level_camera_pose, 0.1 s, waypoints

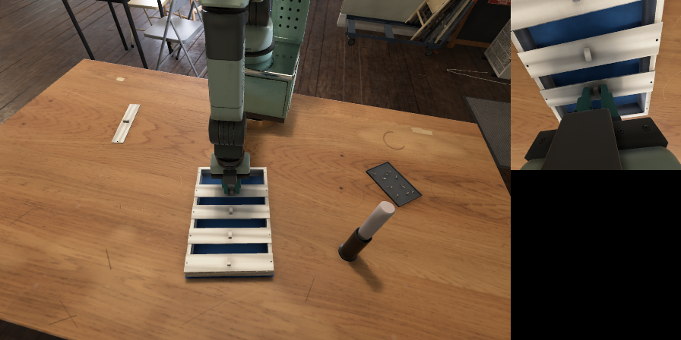R -44 597 402, 0 100 0, -100 0 -3, 21. Camera 651, 3 79 62, 100 -4 0
R489649350500600500400500497021

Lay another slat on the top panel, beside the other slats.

R489649350500600500400500497024
